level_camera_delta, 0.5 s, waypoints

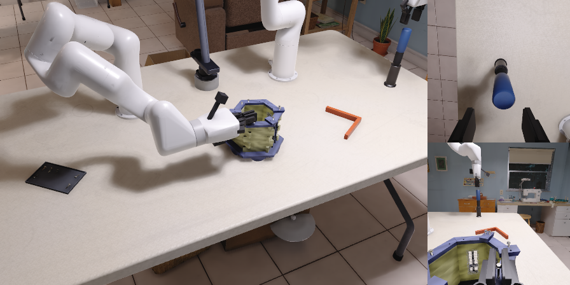R 101 655 957, 91 -5 40, 40 -2 -92, 6. L 733 528 1437, 0 100 0, -86 0 -51, 56. Camera 1572, 0 62 79, 100 0 0

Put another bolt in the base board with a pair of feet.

R499503498500500500494 L500500500
